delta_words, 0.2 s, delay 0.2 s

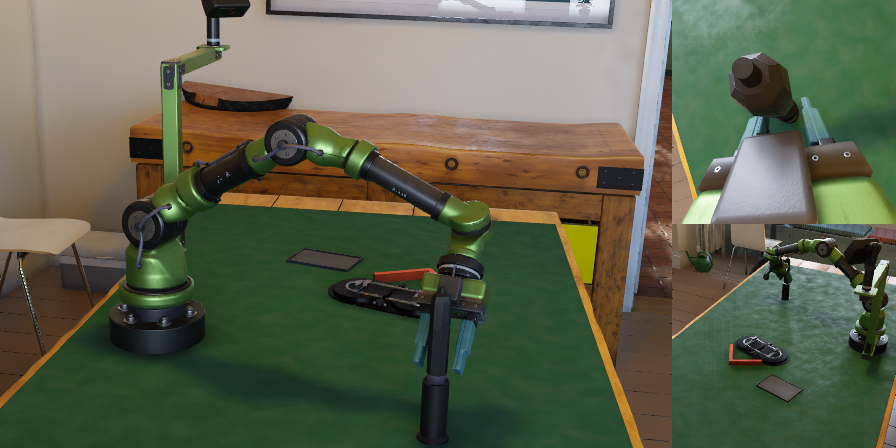R 164 570 1245, -24 77 -59, -93 0 37, 48. Camera 1449, 1 29 96, 100 -3 0

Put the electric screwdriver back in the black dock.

R right 6 up 6 away 15
